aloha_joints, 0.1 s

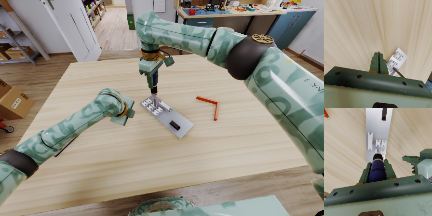R joints 104 4 -91 58 129 -111 34, 597 -20 183, 0 0 -100, -83 55 0, 33. L joints 56 30 -59 111 71 -108 -19, 525 103 55, 41 -12 -91, 80 -42 42, 2. Torso joints 251. Base. Camera 179 -9 519, 62 -8 -78, -12 -99 0
[0.984, 0.517, -1.028, 1.942, 1.237, -1.892, -0.334, 0.02, 1.823, 0.074, -1.582, 1.014, 2.258, -1.945, 0.586, 0.30, 0.251, 0.000, 0.000, 0.000]

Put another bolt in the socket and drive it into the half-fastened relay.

[1.023, 0.460, -1.106, 1.915, 1.154, -1.827, -0.621, 0.00, 1.821, 0.076, -1.583, 1.019, 2.247, -1.938, 0.586, 0.21, 0.251, 0.000, 0.000, 0.000]
